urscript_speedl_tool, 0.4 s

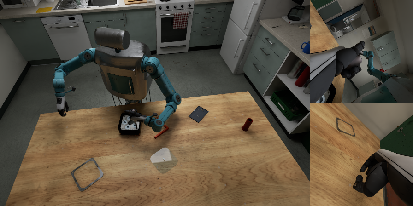R -667 1000 808, -1 100 0, -5 0 -100, 5, tips 18 32 107, 18 61 108, 7 43 74. L -184 897 778, -44 -31 84, 89 -6 45, 0, tips 66 -95 79, 21 -31 69, 5 -32 60. Base. Camera 1902, -2 75 67, 100 3 0

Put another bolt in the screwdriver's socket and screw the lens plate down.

speedl(in_tool([0.000, 0.000, 0.000, 0.00, 0.00, 0.00]), a=5) # right
rq_move(242) # right
set_thumb([0.000, 0.000, 0.000]) # right
set_index([0.000, 0.000, 0.000]) # right
set_middle([0.000, 0.000, 0.000]) # right
speedl(in_tool([0.000, 0.000, 0.000, 0.00, 0.00, 0.00]), a=5) # left
rq_move(255) # left
set_thumb([0.000, 0.000, 0.000]) # left
set_index([0.000, 0.000, 0.000]) # left
set_middle([0.000, 0.000, 0.000]) # left
set_base([0.000, 0.000, 0.000])
